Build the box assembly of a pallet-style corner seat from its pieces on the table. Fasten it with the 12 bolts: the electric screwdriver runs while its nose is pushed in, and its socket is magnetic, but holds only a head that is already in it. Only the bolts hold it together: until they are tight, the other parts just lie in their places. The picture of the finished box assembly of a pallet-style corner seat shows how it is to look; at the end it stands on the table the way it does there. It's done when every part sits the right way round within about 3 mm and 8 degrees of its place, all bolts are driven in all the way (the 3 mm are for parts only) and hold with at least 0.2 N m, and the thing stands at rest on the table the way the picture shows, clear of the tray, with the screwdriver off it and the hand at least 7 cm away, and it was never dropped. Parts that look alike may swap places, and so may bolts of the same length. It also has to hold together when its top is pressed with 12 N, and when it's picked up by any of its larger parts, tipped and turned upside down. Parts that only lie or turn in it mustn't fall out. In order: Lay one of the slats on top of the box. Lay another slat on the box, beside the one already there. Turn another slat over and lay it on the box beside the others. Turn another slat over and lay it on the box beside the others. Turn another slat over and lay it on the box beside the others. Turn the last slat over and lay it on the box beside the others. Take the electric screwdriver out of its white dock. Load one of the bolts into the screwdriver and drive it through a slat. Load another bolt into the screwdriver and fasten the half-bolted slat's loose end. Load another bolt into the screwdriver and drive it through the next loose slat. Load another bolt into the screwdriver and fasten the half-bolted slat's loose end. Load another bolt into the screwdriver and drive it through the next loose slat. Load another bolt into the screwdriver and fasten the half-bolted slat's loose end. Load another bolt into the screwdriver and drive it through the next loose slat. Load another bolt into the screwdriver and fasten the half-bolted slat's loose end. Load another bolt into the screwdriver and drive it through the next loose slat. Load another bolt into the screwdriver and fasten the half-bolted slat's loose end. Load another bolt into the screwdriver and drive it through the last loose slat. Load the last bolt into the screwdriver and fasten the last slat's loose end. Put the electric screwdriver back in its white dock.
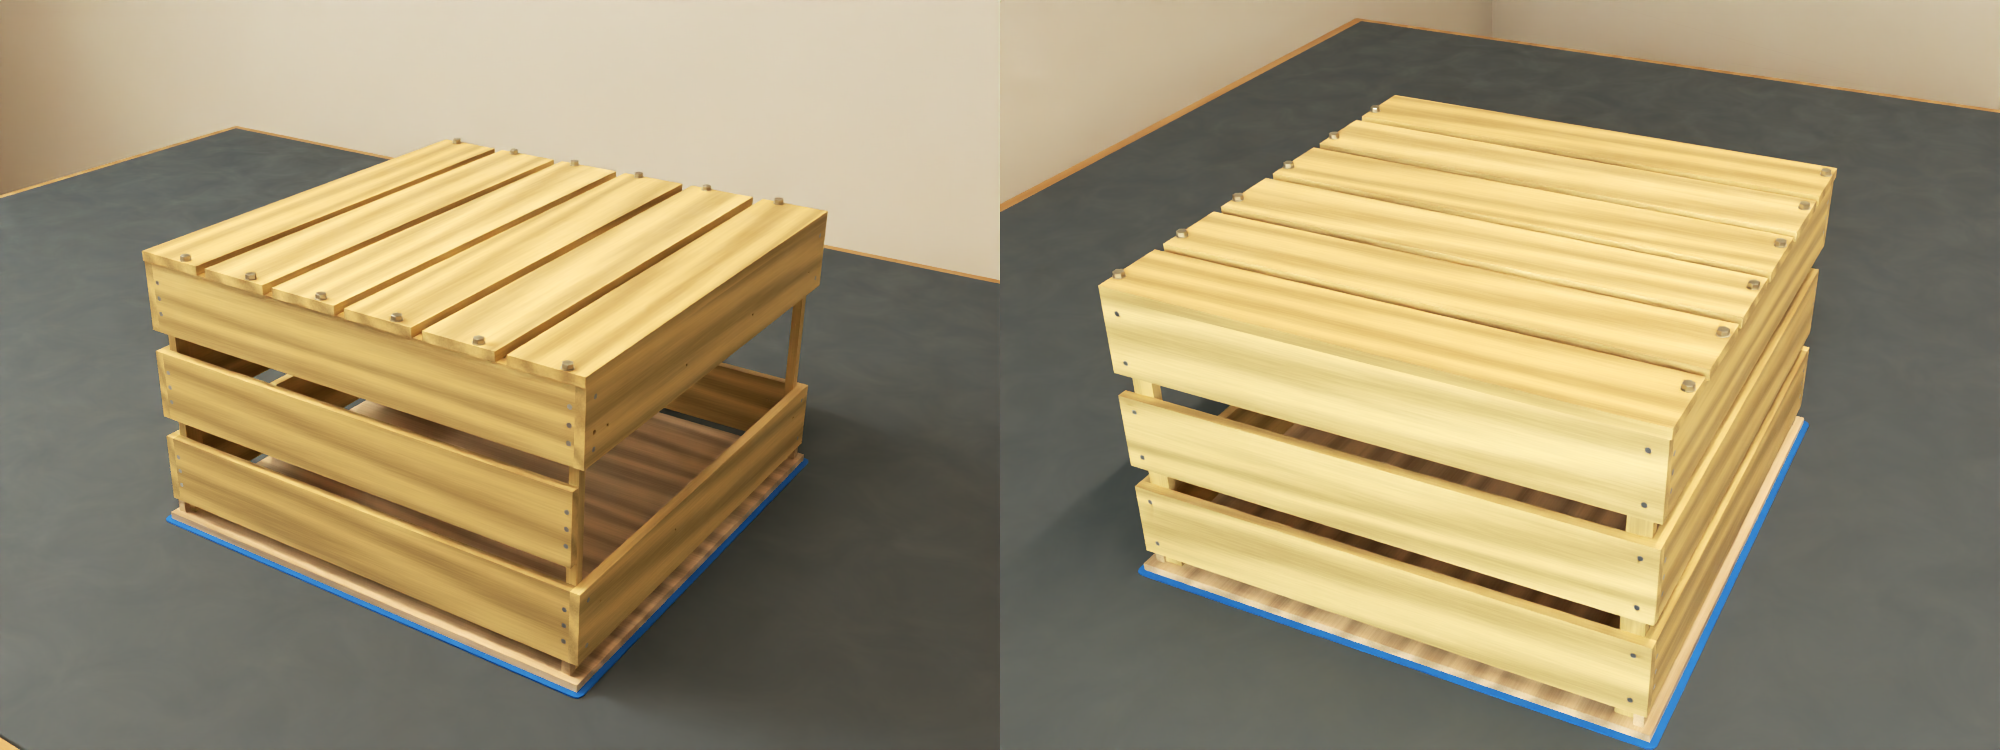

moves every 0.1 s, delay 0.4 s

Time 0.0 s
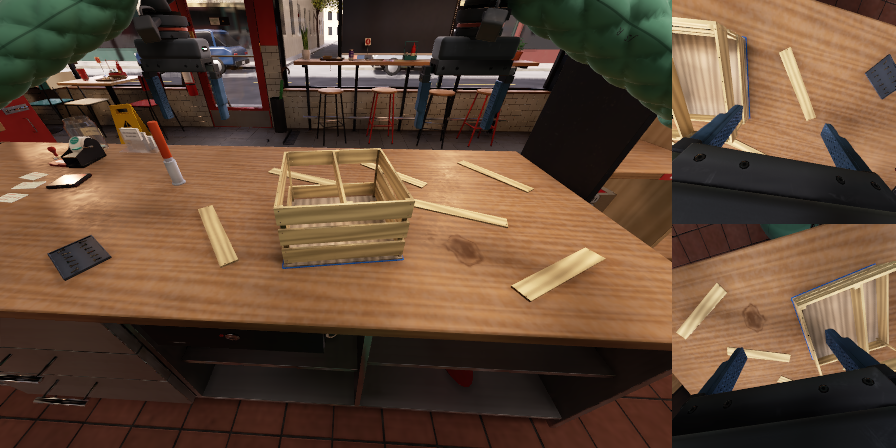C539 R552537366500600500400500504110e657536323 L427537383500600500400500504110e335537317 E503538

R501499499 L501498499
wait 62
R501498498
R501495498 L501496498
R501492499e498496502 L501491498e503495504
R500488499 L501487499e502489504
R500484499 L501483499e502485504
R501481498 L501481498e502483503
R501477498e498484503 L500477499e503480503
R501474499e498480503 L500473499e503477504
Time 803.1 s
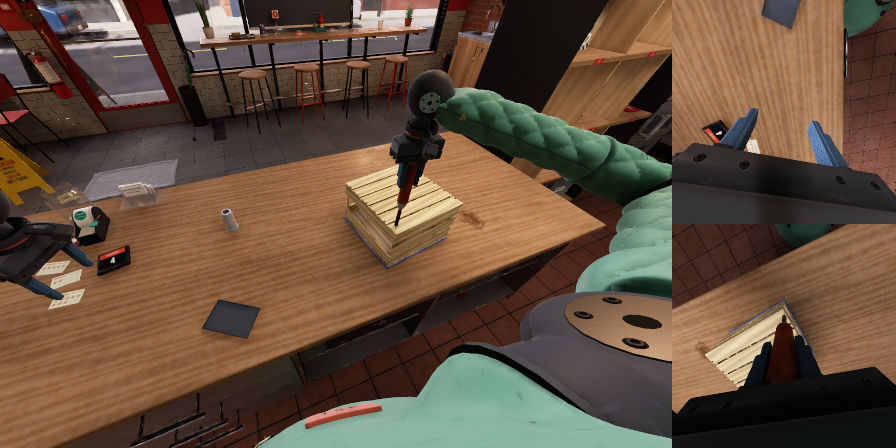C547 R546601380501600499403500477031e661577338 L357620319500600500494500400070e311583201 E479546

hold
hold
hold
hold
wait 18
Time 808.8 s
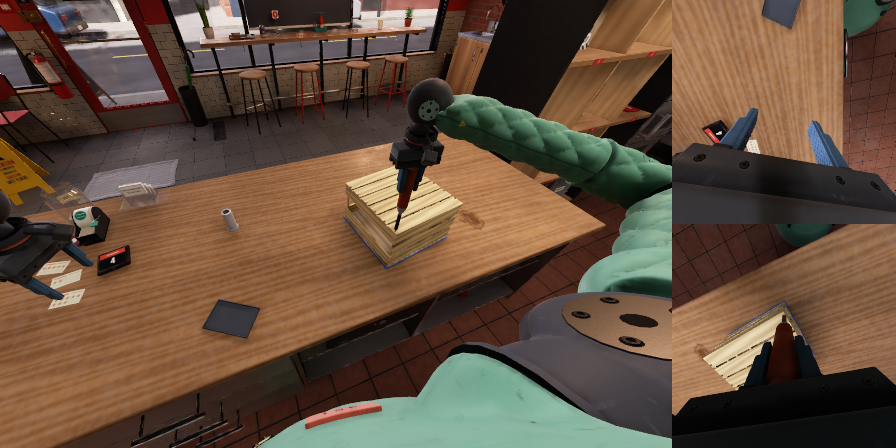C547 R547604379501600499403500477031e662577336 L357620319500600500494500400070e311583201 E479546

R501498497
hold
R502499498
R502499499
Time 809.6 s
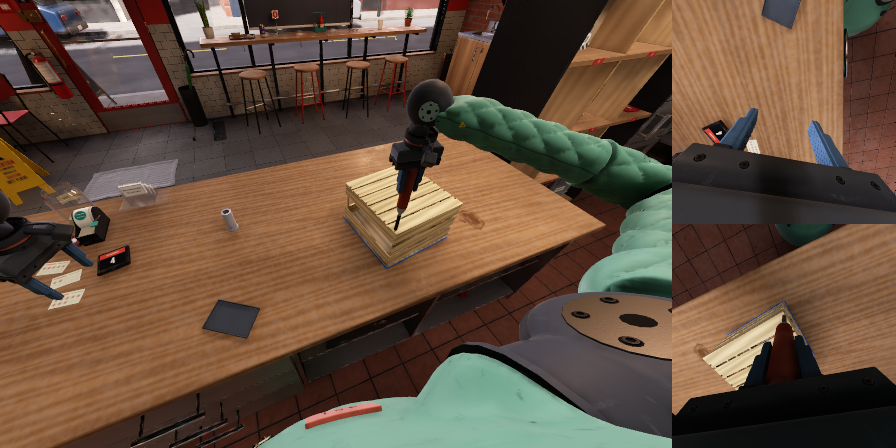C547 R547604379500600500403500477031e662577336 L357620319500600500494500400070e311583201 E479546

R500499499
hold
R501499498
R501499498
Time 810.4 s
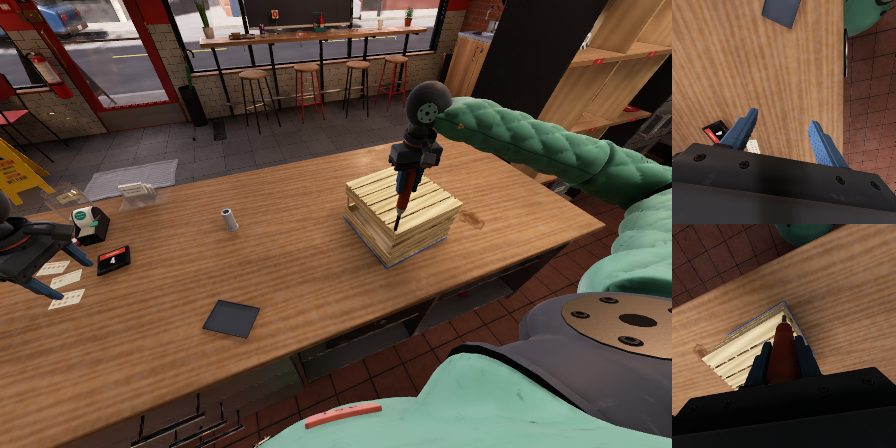C547 R546605379501600499403500477031e662578336 L357620319500600500494500400070e311583201 E479546

hold
hold
Re492519503
hold
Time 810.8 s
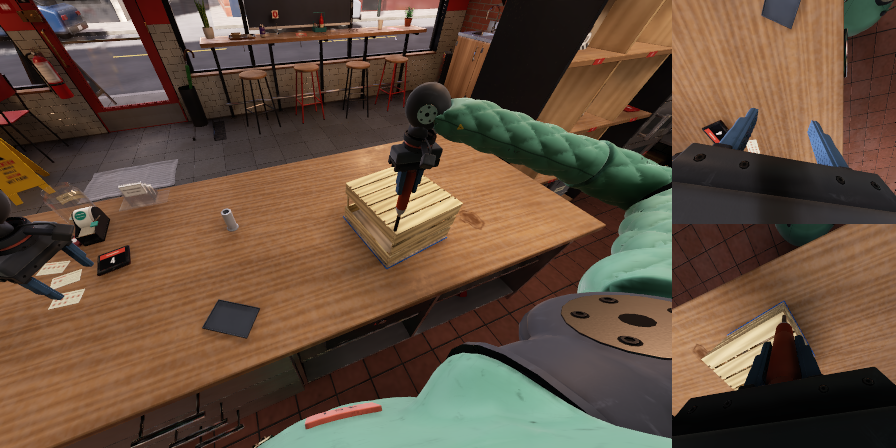C547 R546606379501600499403500477031e662578336 L357620319500600500494500400070e311583201 E479546

hold
hold
R500498499
hold
hold
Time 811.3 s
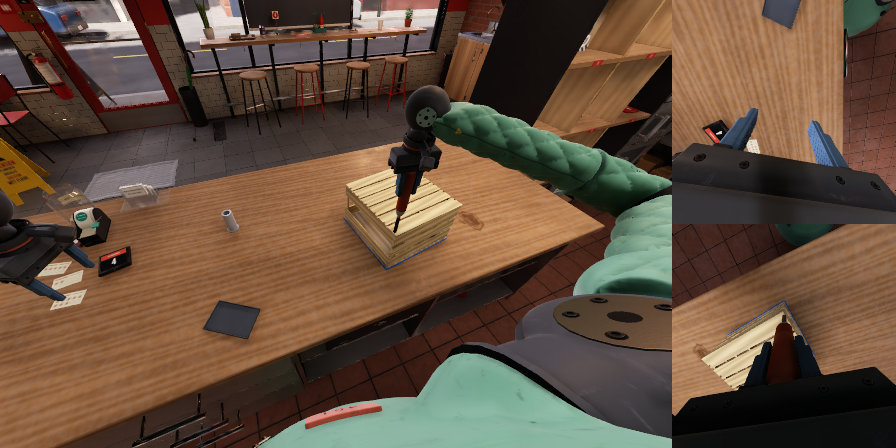C547 R546607379501600499403500477031e661583336 L357622319500600500494500400070e311584201 E479546

R501498498
R501499498
hold
R500498499
hold
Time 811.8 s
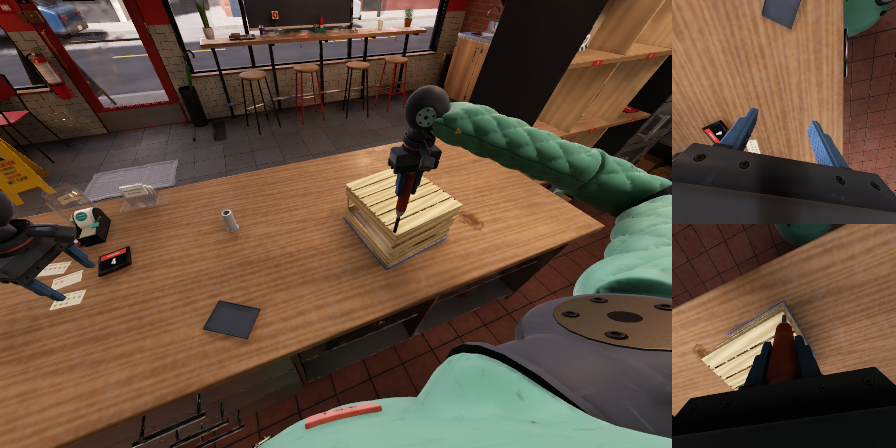C547 R546607379501600499403500477031e661583336 L357622319500600500494500400070e311584201 E479546

hold
R501499499
hold
R501498498
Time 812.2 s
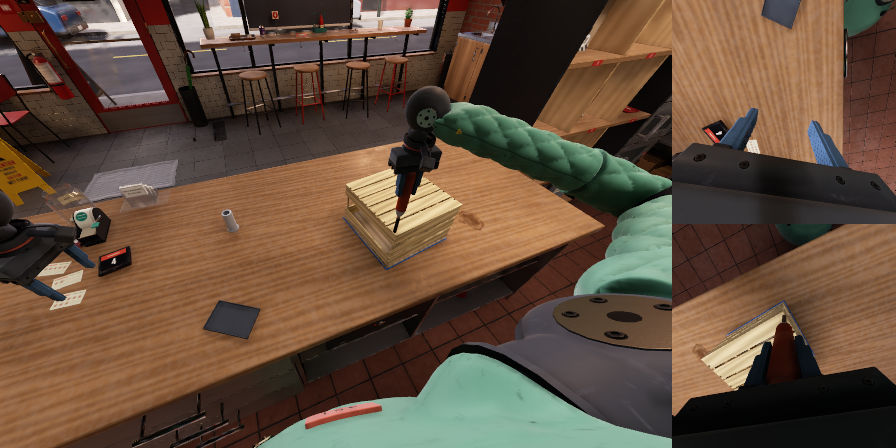C547 R546607379500600500403500477031e661583336 L357622319500600500494500400070e311584201 E479546

hold
hold
R500499499
hold
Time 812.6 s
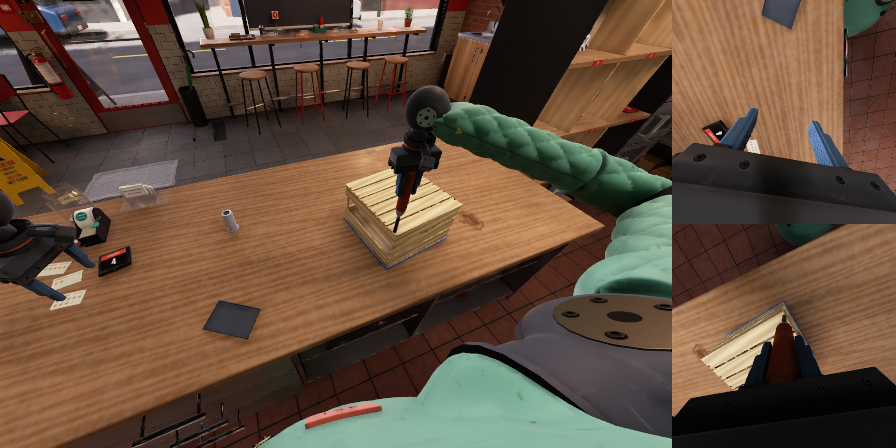C547 R546607379500600499403500477031e661583336 L357622319500600500494500400070e311584201 E479546

hold
R501498499
hold
hold
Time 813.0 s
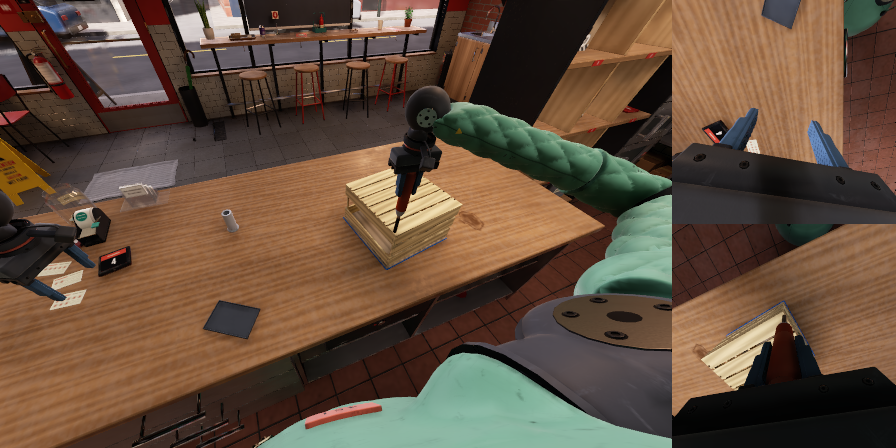C547 R546607379500600499403500477031e661583336 L357622319500600500494500400070e311584201 E479546

hold
hold
hold
R500499498
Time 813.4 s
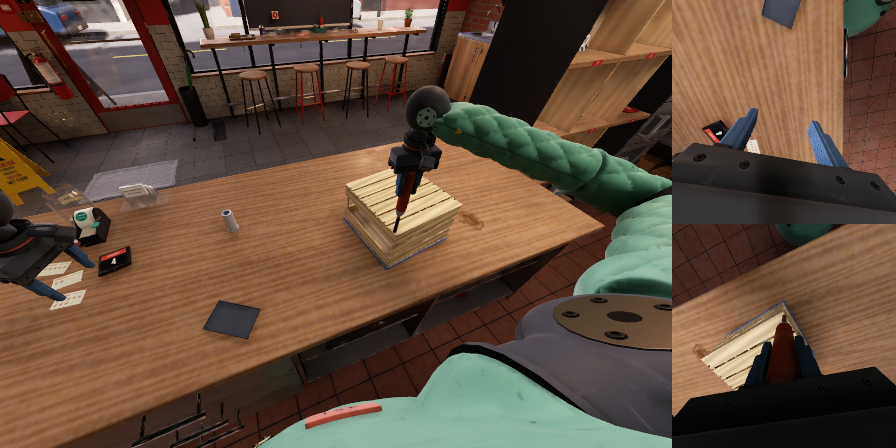C547 R546607379500600499403500477031e661583336 L357622319500600500494500400070e311584201 E479546

hold
hold
R501498499
hold
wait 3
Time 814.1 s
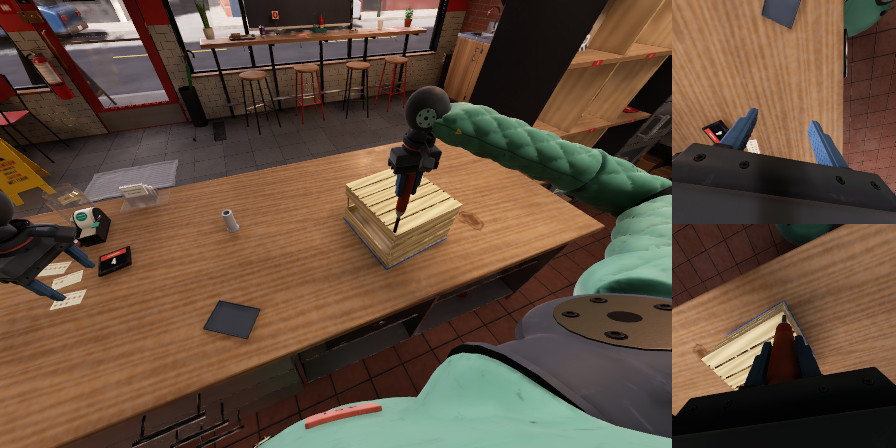C547 R546607379501600500403501477031e661583336 L357622319500600500494500400070e311584201 E479546

R500499499
hold
hold
R501498499
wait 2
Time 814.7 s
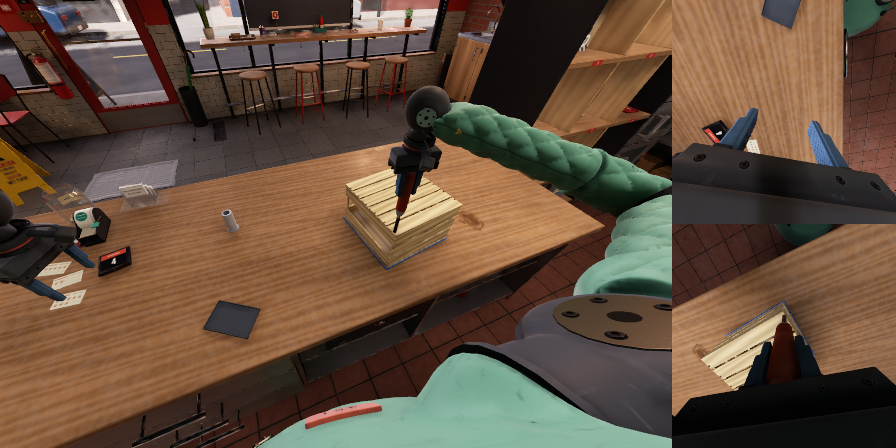C547 R546607379501600499403500477031e661583336 L357622319500600500494500400070e311584201 E479546

hold
R500499498
hold
R500498499
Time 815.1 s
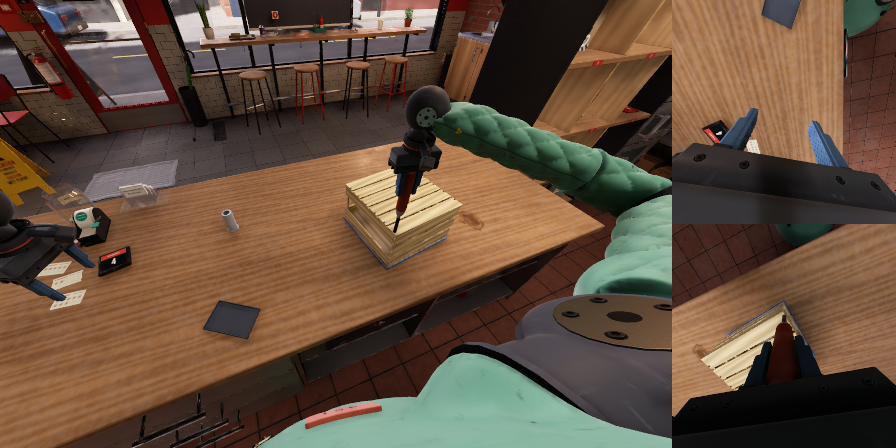C547 R546607379500600499403500477031e661583336 L357622319500600500494500400070e311584201 E479546

R501498499
hold
hold
hold
hold
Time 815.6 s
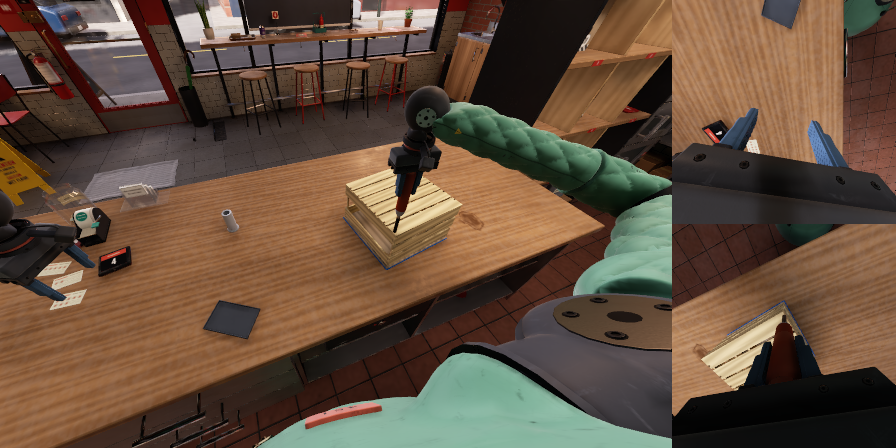C547 R546607379501600499403501477031e661583336 L357622319500600500494500400070e311584201 E479546

R500499499
hold
hold
R501498499
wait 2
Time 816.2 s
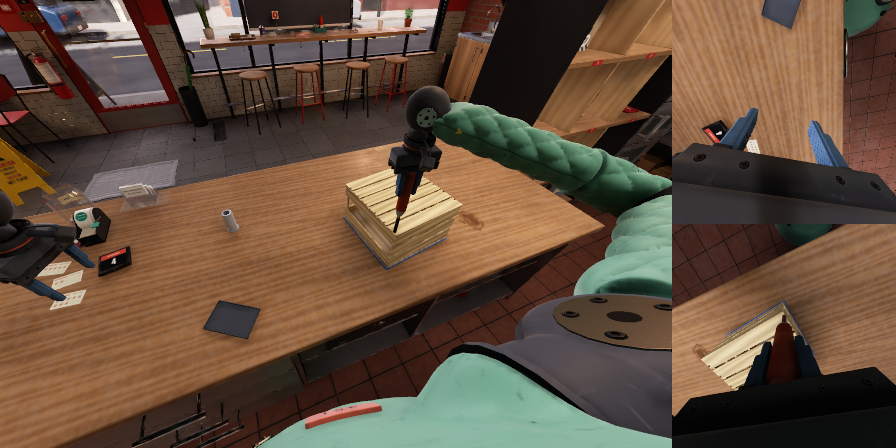C547 R546607379500600499403500477031e661583336 L357622319500600500494500400070e311584201 E479546

R500499498
hold
R500498499
R501498499
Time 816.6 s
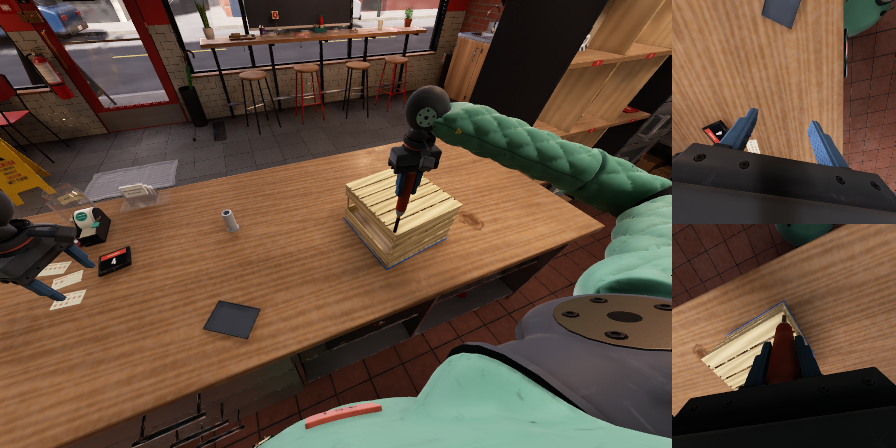C547 R546607379500600499403500477031e661583336 L357622319500600500494500400070e311584201 E479546

hold
hold
R500499498
R500500499
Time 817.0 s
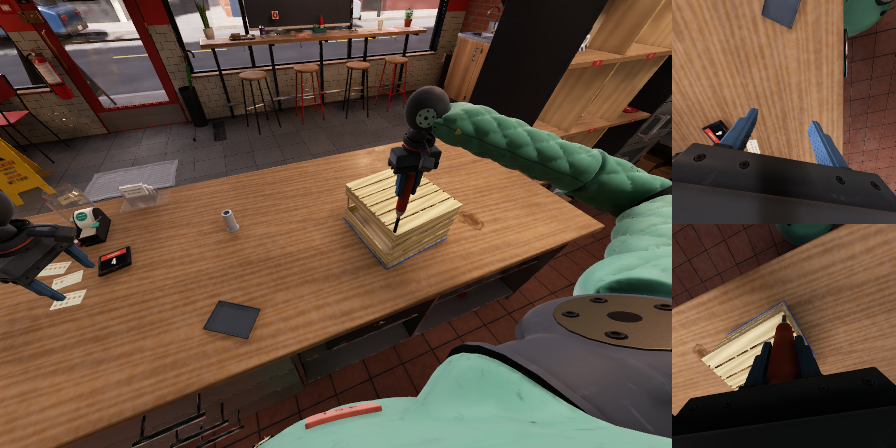C547 R546607379501600499403501477031e661583336 L357622319500600500494500400070e311584201 E479546

R500502499
hold
R501503499
hold
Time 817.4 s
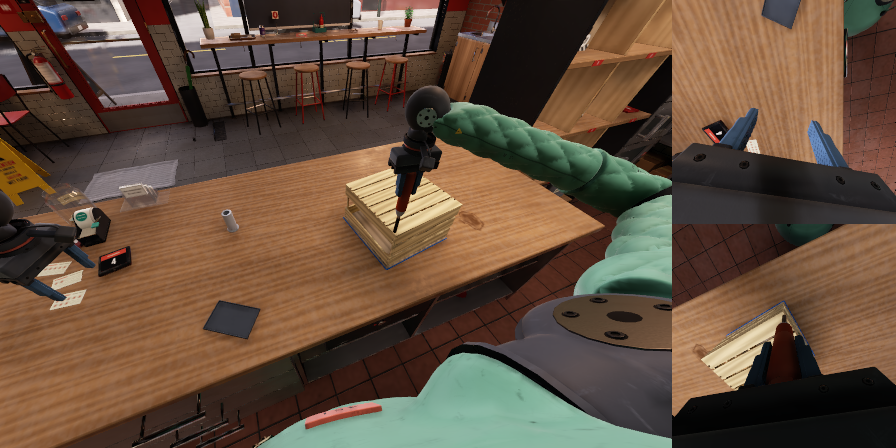C547 R546607379500600499403500477031e661583336 L357622319500600500494500400070e311584201 E479546

hold
hold
hold
R500502498
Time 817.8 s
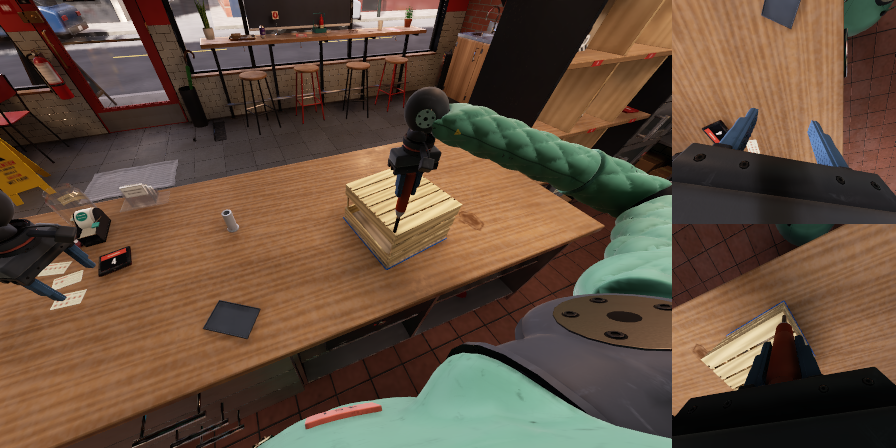C547 R546608379501600499403500477031e661583336 L357622319500600500494500400070e311584201 E479546

hold
R501502499
hold
hold
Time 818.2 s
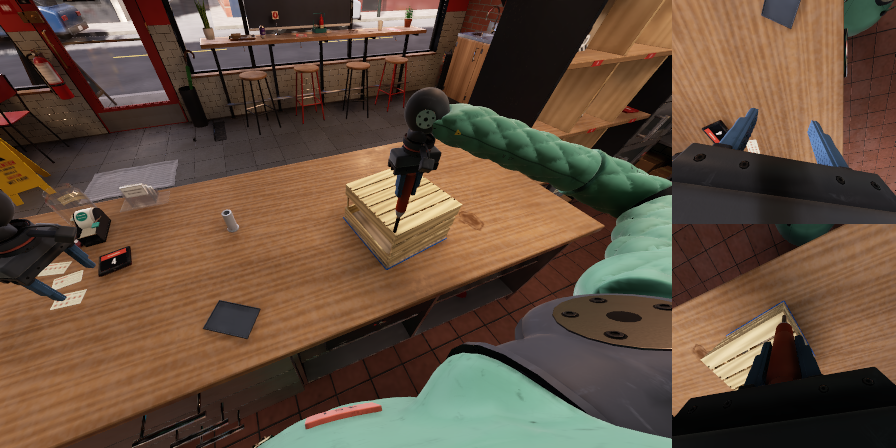C547 R546608379501600499403500477031e661583336 L357622319500600500494500400070e311584202 E479546

hold
hold
hold
hold
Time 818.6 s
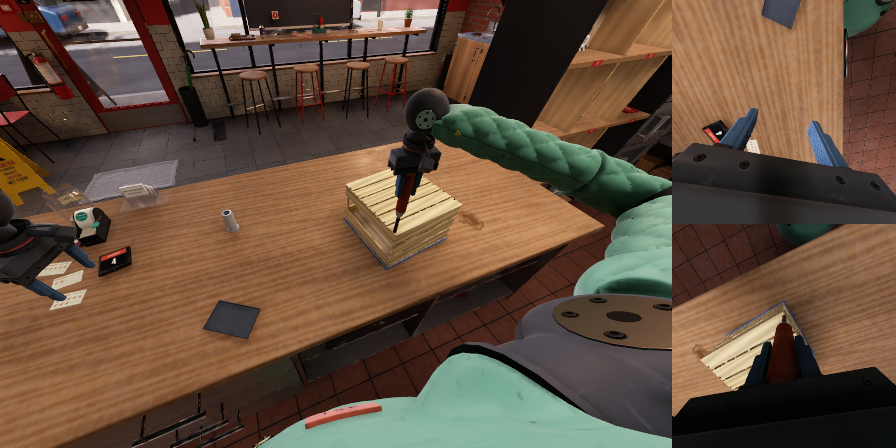C547 R546608379501600499403500477031e661583336 L357622319500600500494500400070e311584202 E479546

hold
hold
hold
hold
